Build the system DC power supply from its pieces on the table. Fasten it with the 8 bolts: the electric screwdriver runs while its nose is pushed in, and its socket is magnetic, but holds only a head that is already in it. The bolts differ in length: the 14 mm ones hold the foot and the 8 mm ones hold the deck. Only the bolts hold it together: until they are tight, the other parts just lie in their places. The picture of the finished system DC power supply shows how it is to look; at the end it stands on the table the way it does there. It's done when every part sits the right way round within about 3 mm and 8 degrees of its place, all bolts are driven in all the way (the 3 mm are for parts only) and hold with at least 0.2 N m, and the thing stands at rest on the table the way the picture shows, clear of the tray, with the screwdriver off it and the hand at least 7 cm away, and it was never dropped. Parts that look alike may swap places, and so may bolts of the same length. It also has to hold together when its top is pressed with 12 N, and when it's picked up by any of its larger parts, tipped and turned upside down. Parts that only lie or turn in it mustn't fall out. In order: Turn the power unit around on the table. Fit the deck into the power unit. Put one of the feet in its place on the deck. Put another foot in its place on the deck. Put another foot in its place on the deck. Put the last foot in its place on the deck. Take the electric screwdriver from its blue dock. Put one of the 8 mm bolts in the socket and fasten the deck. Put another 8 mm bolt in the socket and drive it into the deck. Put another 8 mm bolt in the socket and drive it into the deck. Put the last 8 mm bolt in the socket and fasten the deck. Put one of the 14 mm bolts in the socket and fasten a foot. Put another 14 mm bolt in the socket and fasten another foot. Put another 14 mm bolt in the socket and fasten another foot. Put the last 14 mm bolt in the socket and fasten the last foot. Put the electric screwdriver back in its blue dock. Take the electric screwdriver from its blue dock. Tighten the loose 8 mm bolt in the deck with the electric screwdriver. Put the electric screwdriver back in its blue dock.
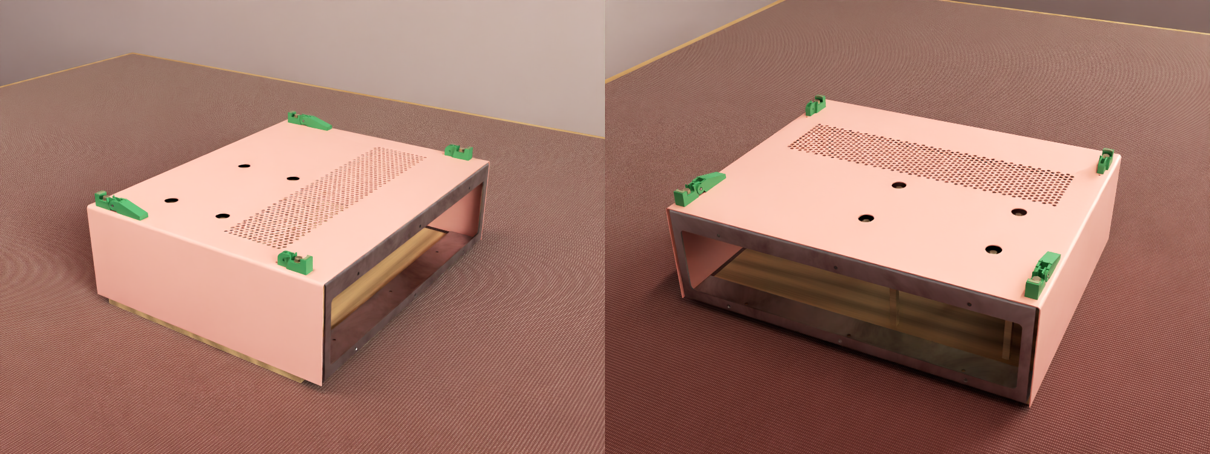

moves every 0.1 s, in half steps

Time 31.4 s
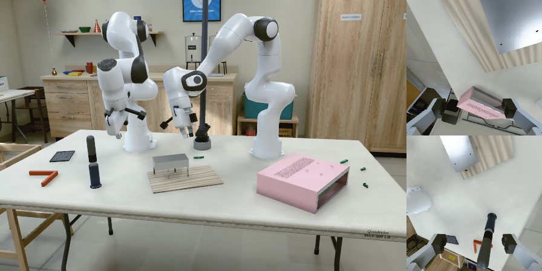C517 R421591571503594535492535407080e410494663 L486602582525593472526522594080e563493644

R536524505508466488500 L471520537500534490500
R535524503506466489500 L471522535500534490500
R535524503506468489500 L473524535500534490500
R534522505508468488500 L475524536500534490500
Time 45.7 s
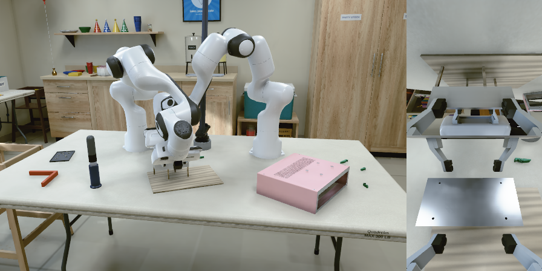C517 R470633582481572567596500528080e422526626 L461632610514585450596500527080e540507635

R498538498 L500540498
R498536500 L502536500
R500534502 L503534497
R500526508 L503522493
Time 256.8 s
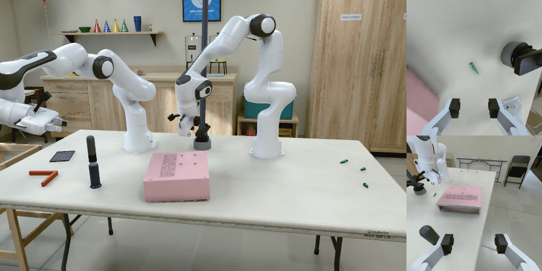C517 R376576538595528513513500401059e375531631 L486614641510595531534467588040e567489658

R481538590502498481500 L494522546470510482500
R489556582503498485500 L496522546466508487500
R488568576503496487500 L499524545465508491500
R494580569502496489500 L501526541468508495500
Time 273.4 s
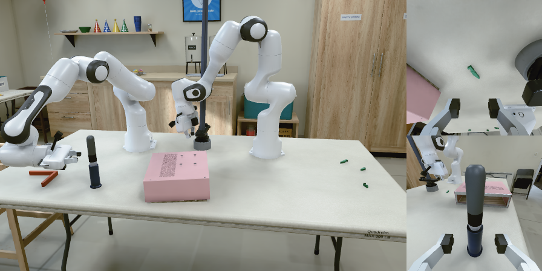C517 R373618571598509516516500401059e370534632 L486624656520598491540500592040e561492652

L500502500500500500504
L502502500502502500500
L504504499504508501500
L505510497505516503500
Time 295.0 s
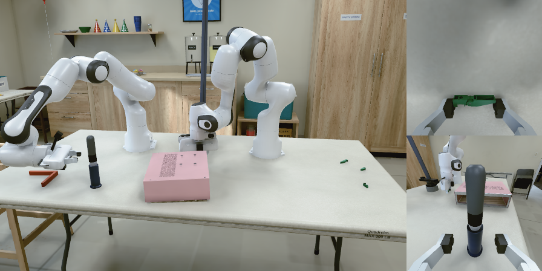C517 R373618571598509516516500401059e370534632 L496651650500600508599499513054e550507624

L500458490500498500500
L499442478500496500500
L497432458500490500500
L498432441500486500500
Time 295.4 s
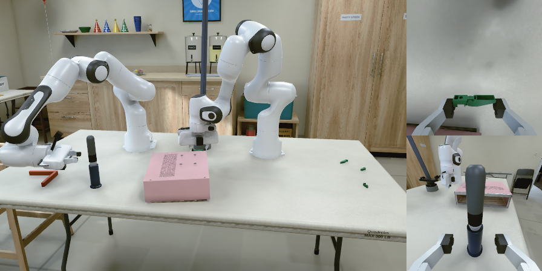C517 R373618571598509516516500401059e370534632 L495640646499600507599500516054e562499629

L501434428502482500500
L503436420502480500500e575478517
L504438415500478500500
L503440411500478498500
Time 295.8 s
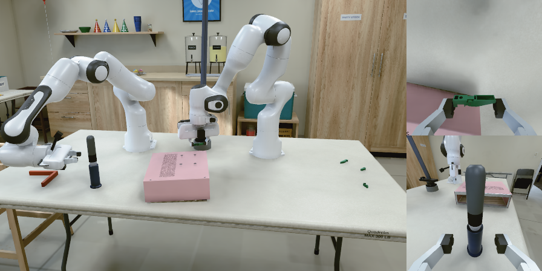C517 R373618571598509516516500401059e370534632 L496626629498600507595500530054e578493633

L507442410500478498500
L514444411500478500500
L518446412500476500500
L519444410500476500500
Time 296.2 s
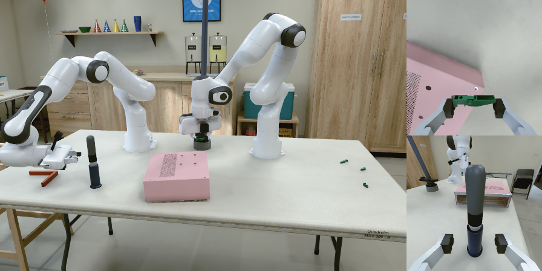C517 R373618571598509516516500401059e370534632 L498615613497600507590500543054e593494630

L522444411500476498500
L520444412500476498500
L518444412500476500500
L520444412500474500500
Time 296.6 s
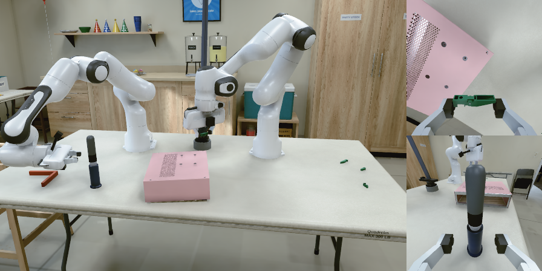C517 R373618571598509516516500401059e370534632 L502603594496600506581499559054e602496630

L523450417500476500500e514500509
L523458427500480500500
L519470445500484500500
L513482465498488500500
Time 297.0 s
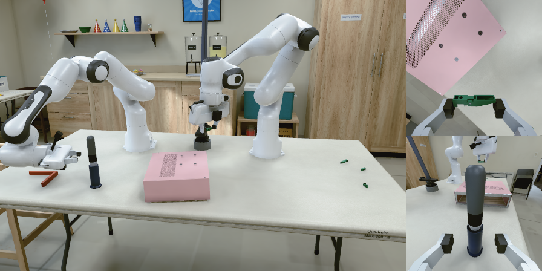C517 R373618571598509516516500401059e370534632 L508593576494600506569499572054e605496631

L504492483
hold
hold
hold
L502500500
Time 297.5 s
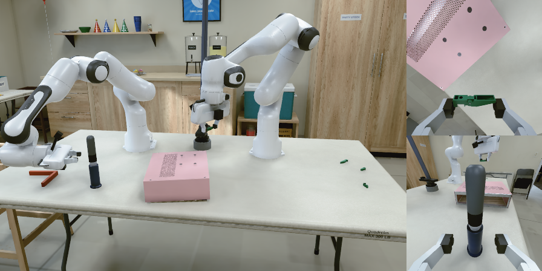C517 R373618571598509516516500401059e370534632 L508592574494600505567500574054e605496631

hold
L500500500
hold
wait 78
Le486492513
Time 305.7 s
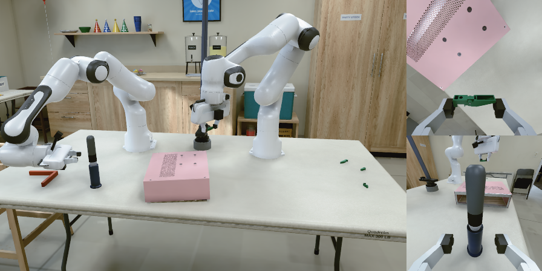C517 R373618571598509516516500401059e370534632 L508592574494600505567500574054e605496631

Le466480532
Le454474543
L500500500500498500500e452476545
Le455482540
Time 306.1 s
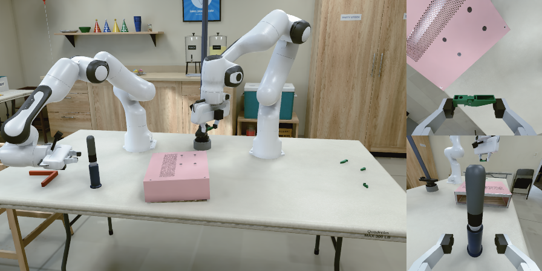C517 R373618571598509516516500401059e370534632 L508592574494600505567500574054e597491639

Le461486535
hold
Le488496509
hold
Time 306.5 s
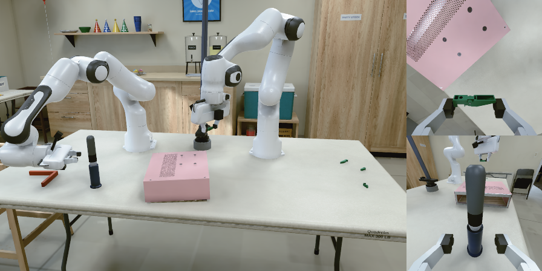C517 R373618571598509516516500401059e370534632 L508592574494600505567500574054e592490644

hold
hold
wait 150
L500500500502498500500
L500502500504496499500
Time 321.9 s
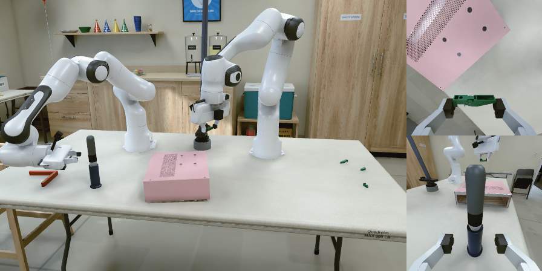C517 R373618571598509516516500401059e370534632 L508592574494600506567500574054e591489644

L500504500506490499500
L500504498508482498500
L500506498512476497500
L500508500514470497500
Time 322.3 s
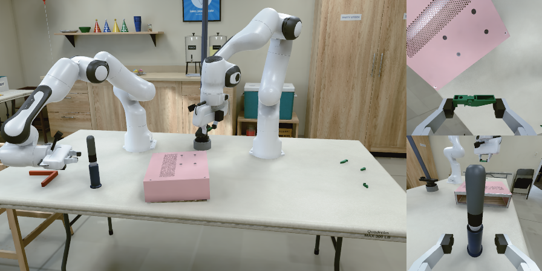C517 R373618571598509516516500401059e370534632 L508593574495599512556493582054e587489644

L498510500516468497500
L500508500516468497500
L500508502516470499500
L500510502516468499500
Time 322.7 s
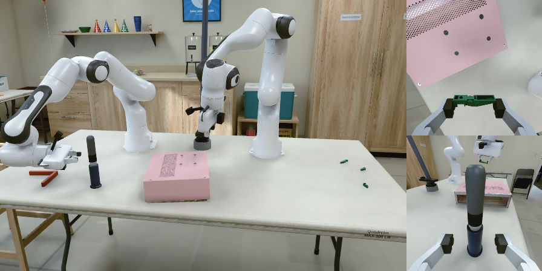C517 R373618571598509516516500401059e370534632 L508595574493597522535482592054e580489645

L498510502516470497500
L498508500514474497500
L500506500510480498500
L500504500508486498500
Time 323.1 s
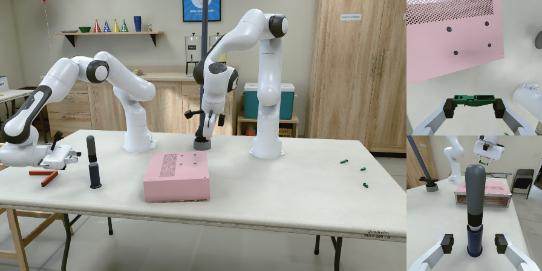C517 R373618571598509516516500401059e370534632 L508596575490595529515472595054e573490647

L500502500504492499500
hold
hold
hold
hold
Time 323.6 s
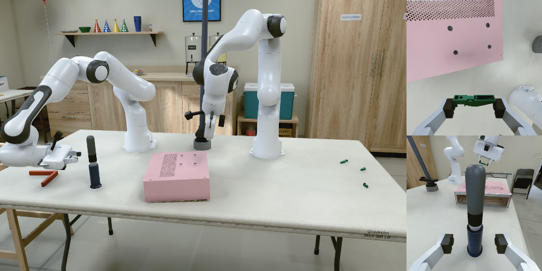C517 R373618571598509516516500401059e370534632 L508597575489595531512471595054e571490647

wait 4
L500498500
hold
L500496500
L500496498
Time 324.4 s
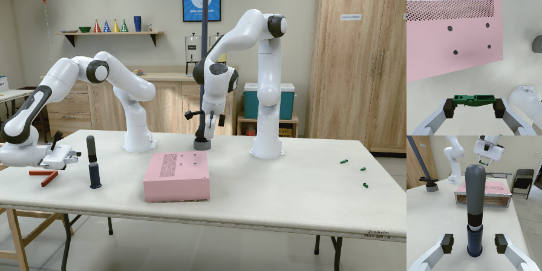C517 R373618571598509516516500401059e370534632 L508596575489595531512471595054e572490647

L500496498e501500504
L500496500498500502500e501498504
L500496500
L500496500e502500502
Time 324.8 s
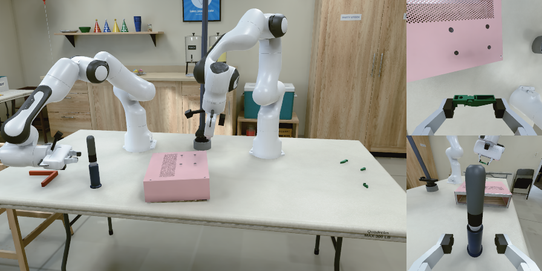C517 R373618571598509516516500401059e370534632 L508595574488595530512471595054e573490647

L498496500e499500504
L498496500e503500503
Le506498501
L500498500e506498501
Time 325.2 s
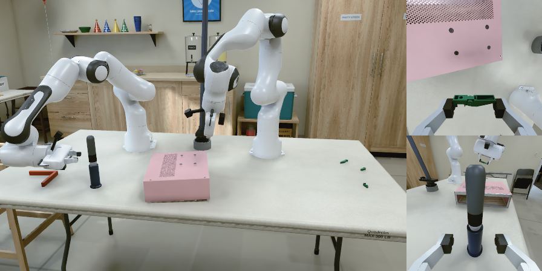C517 R373618571598509516516500401059e370534632 L508594574488595530512472595054e573490647

Le504500501
Le504500499
Le504500499
L500502502
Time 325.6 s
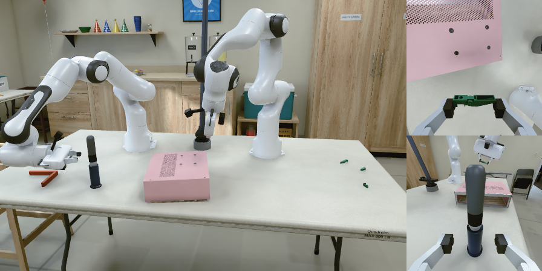C517 R373618571598509516516500401059e370534632 L508594574488595530512472595054e574490647

hold
L500502500
L500502500
L502504502
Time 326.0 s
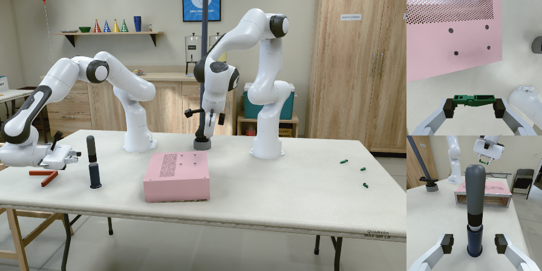C517 R373618571598509516516500401059e370534632 L508595575488595530512471595054e574490647

L502504502
L500504500
L500504500
L500504502502500500500
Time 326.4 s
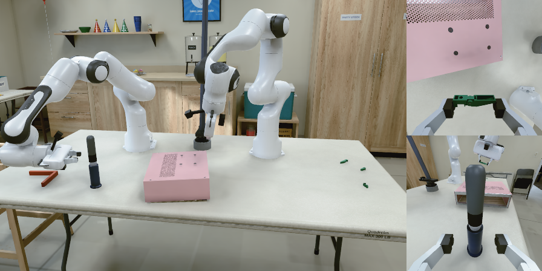C517 R373618571598509516516500401059e370534632 L508596575488595530512471595054e574490646

hold
L502502500e494500501
L502502500500500498500
hold
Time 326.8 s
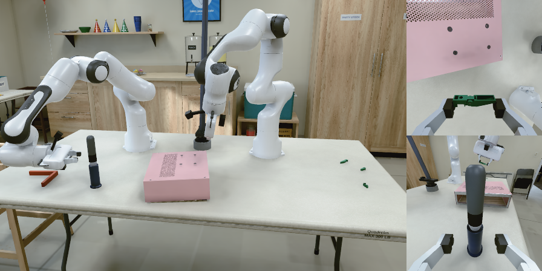C517 R373618571598509516516500401059e370534632 L508596575488594531512471595054e574490646

hold
hold
hold
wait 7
L500500500502498500500
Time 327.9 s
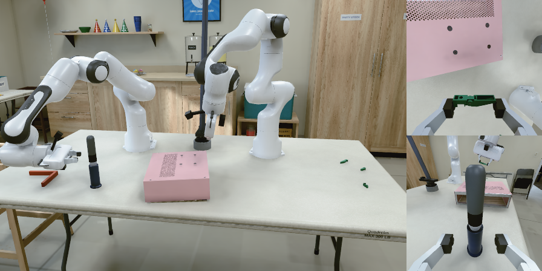C517 R373618571598509516516500401059e370534632 L508596575489595530512471595054e574490645

L500502500504494501500
L498502500506488501500
L498504500513484501500
L498506500517478502500
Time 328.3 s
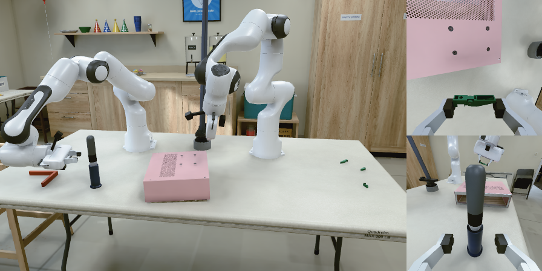C517 R373618571598509516516500401059e370534632 L508596575487593533506467594054e575490643

L500508500519474502500
L498506502521472502500
L498508500523472501500
L498508500523472501500
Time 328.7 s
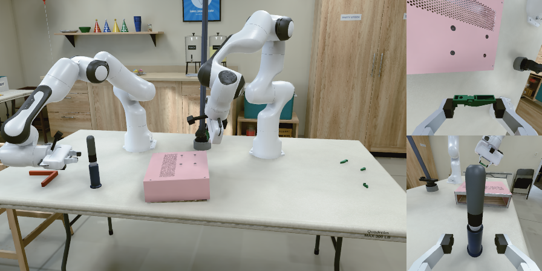C517 R373618571598509516516500401059e370534632 L507598575477586544486452586054e578492637

L500508502522472499500
L498508500522472499500
L498510500524472499500
L500508500524474499500
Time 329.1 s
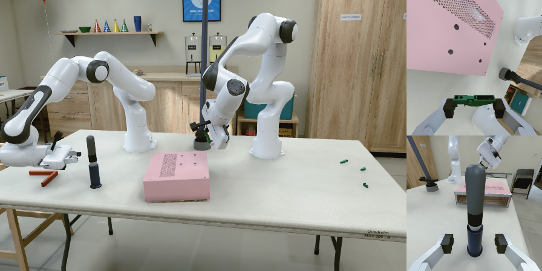C517 R373618571598509516516500401059e370534632 L507600575467578553468438572054e580494632

L500508500522474499500
L500508500522474499500
L498508500524474499500
L498508498524472499500
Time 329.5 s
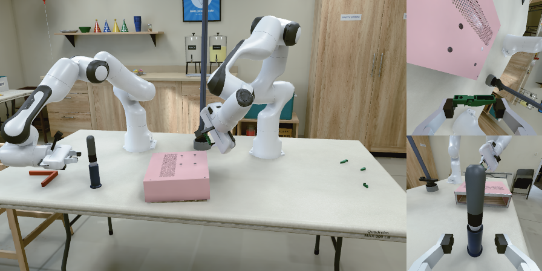C517 R373618571598509516516500401059e370534632 L507602576457569558455428552054e582496627

L498508500526474498500
L500508500526474498500
L500508500526474496500
L498506500524476497500
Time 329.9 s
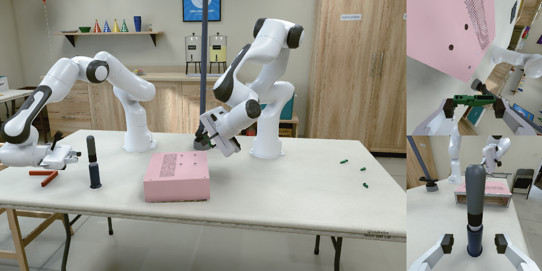C517 R373618571598509516516500401059e370534632 L507604575446558561445421526054e585498623

L498508500524476497500
L500508500526476496500
L498508500526476498500
L498508500526476498500
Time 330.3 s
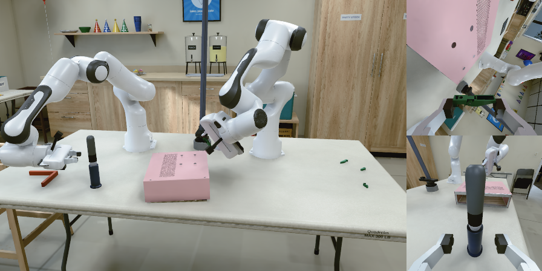C517 R373618571598509516516500401059e370534632 L506605576436548560440420500054e587500620

L498508500526474496500
L500508498526474496500
L500508498526476496500
L500508498528478498500
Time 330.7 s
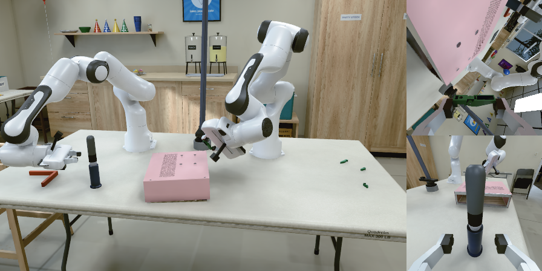C517 R373618571598509516516500401059e370534632 L506607575427539556440423476054e589501617

L498508498528478498500
L498510498528476498500e516510488
L500510498526476496500
L500508500526476498500
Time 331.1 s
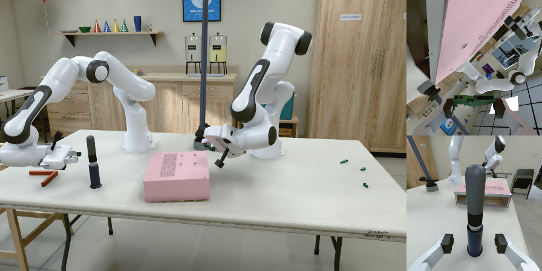C517 R373618571598509516516500401059e370534632 L506609575418529549446434448054e591503615

L498506500528476498500
L500508498528476498500
L500508498526478498500
L500508498526478498500
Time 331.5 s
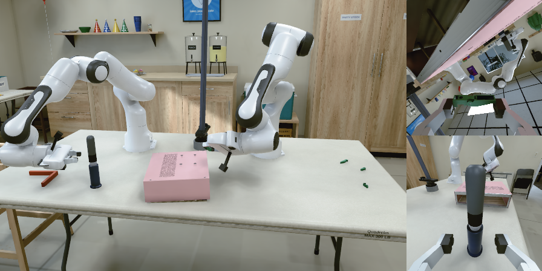C517 R373618571598509516516500401059e370534632 L505611575410520539456448427054e593504614

L500508498526478498500
L500508498528476498500
L500508498529476500500
L498510498527476500500
